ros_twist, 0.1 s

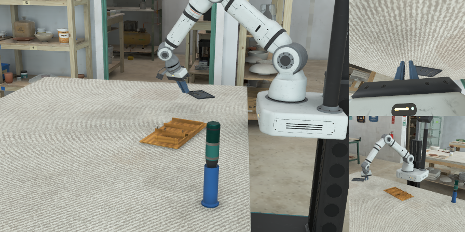R 495 -297 831, -39 -30 -87, 73 -67 -9, 11. Base. Camera 301 1738 1335, 11 -95 -30, -99 -12 1

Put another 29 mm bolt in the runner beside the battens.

twist: {linear: {x: -0.019, y: -0.231, z: -0.025}, angular: {x: -0.44, y: 0.33, z: -0.20}}
gripper: {position: 0.011}
cmd_vel: {linear: {x: 0.000, y: 0.000}, angular: {z: 0.00}}
